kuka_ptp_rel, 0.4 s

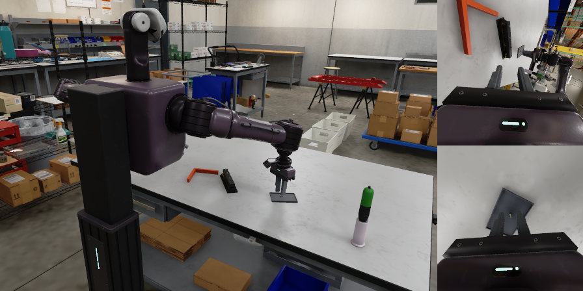R joints 70 42 -83 63 -77 -10 135, 558 -313 39, 0 1 -100, 44 90 1, 24. L joints 77 82 -109 123 -12 13 -30, 435 137 170, 37 -78 -50, 22 -45 86, 32. Torso joints 726. Base. Camera -654 -758 719, 79 51 -35, 55 -84 2

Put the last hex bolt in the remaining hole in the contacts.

R: PTP_REL {A1 -1.01, A2 0.01, A3 0.07, A4 -0.03, A5 1.27, A6 -0.57, A7 0.83}
R: GRIP(10.0)
